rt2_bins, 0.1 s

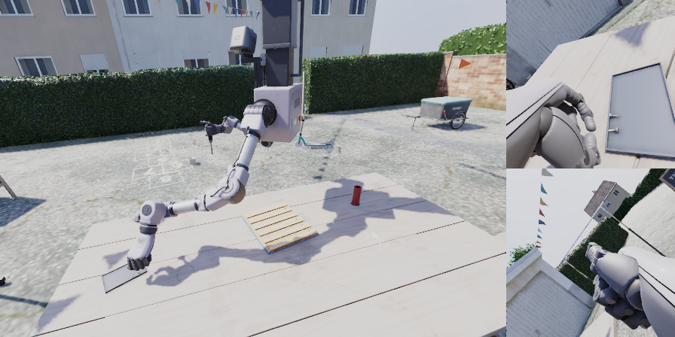R 548 -136 350, -28 96 7, 96 28 10, 0, tips 55 99 78, 21 35 63, 5 31 58, -11 29 53, -26 35 65. L 348 721 39, 0 -1 -100, 5 -100 1, 0, tips 15 -39 108, 22 -55 110, 5 -43 74, -11 -40 66, -27 -38 60. Base. Camera -326 1162 734, 36 -84 -41, -93 -37 -5

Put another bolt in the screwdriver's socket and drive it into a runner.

0 128 128 128 128 128 128 255 128 128 128 128 128 128 128 128 128 128 128 128 128 128 128 132 131 123 128 128 129 255 128 128 128 128 129 128 128 128 128 128 128 128 128 128 128 128 128 128
